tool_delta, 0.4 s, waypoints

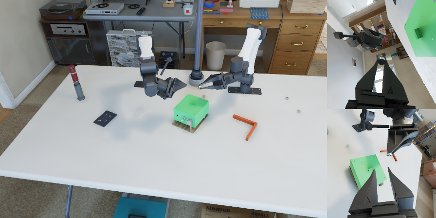R 56 749 1083, 84 54 7, 45 -62 -64, 32. L 148 762 1084, -91 4 -40, 25 84 -48, 17. Camera 979, -3 64 77, 100 5 0

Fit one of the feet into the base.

R501506501490507522500 L510486530508504498498
